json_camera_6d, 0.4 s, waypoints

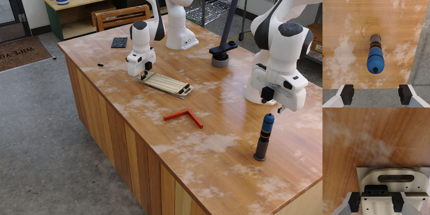R -99 -182 1686, 1 80 61, 57 -50 65, 44. L 389 -9 1084, 3 80 60, 54 49 -68, 62. Camera 917, -2 -80 -60
{"right": {"position": [-0.099, -0.182, 1.686], "rotation": [-0.819, -0.338, 0.464, 0.574, -0.502, 0.647], "gripper": 0.044}, "left": {"position": [0.389, -0.009, 1.084], "rotation": [0.839, -0.344, 0.421, 0.543, 0.494, -0.679], "gripper": 0.062}}

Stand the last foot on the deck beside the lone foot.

{"right": {"position": [-0.154, -0.213, 1.683], "rotation": [-0.669, -0.444, 0.596, 0.743, -0.419, 0.523], "gripper": 0.050}, "left": {"position": [0.389, -0.009, 1.084], "rotation": [0.841, -0.343, 0.419, 0.541, 0.493, -0.681], "gripper": 0.062}}
